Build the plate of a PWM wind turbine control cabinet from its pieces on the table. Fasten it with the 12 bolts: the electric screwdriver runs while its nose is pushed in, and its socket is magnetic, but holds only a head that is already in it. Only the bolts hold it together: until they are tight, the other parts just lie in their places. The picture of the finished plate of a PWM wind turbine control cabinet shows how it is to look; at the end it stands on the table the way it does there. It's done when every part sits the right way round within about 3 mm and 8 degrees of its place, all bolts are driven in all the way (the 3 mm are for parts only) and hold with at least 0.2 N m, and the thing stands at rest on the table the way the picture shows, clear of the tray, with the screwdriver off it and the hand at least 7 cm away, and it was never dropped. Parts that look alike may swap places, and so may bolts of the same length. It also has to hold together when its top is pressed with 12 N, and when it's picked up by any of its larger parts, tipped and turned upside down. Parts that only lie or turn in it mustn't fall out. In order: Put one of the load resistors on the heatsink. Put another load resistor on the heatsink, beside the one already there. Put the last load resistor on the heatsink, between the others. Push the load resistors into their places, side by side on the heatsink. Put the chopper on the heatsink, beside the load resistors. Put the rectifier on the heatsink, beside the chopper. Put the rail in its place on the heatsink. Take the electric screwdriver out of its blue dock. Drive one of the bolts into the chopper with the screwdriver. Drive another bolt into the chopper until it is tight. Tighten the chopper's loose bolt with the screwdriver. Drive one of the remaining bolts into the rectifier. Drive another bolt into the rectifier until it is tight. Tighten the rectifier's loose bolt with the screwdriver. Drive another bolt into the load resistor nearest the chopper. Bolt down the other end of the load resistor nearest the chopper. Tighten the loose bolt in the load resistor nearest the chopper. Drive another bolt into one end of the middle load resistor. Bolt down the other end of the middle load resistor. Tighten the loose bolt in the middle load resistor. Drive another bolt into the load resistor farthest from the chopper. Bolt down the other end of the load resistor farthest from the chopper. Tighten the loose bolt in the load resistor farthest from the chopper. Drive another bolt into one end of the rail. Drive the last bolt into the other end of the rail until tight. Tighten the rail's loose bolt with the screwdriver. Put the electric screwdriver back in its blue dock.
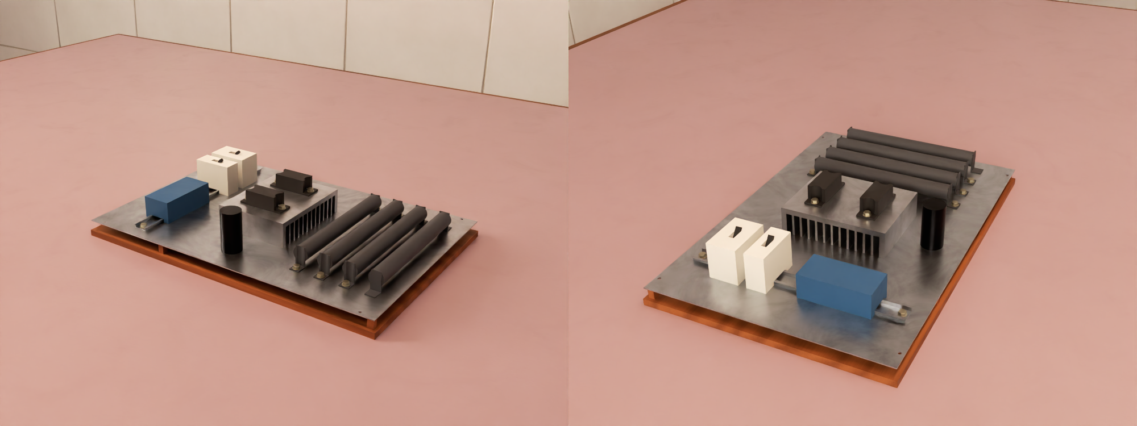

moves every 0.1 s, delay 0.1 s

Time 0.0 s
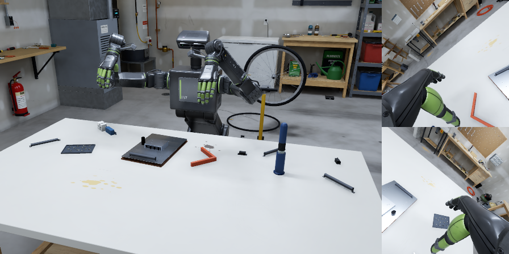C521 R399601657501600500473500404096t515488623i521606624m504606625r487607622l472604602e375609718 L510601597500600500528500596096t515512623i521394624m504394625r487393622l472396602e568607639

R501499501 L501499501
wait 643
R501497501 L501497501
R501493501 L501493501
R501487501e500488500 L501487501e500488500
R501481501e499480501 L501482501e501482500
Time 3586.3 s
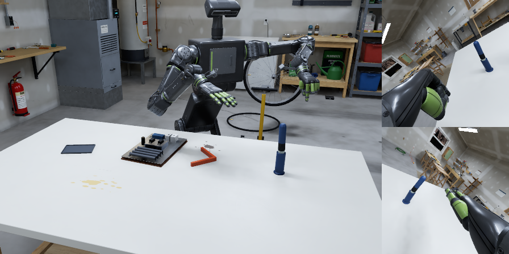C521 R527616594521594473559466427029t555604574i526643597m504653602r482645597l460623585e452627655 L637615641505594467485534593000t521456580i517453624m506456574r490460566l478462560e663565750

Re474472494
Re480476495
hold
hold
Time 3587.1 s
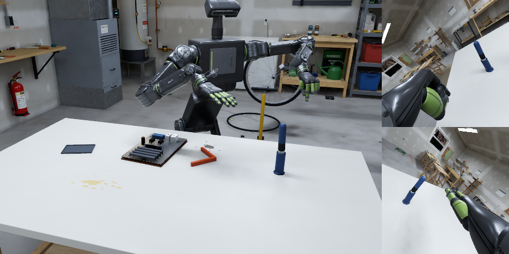C521 R527616594522594474559466427029t555604574i526643597m504653602r482645597l460623585e441615652 L637615641505594467485534593000t521456580i517453624m506456574r490460566l478462560e663565750

hold
hold
hold
hold
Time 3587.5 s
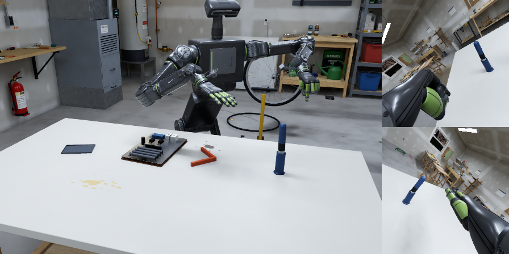C521 R527616594522594474559466427029t555604574i526643597m504653602r482645597l460623585e441615652 L637615641505594467485534593000t521456580i517453624m506456574r490460566l478462560e663565750

done
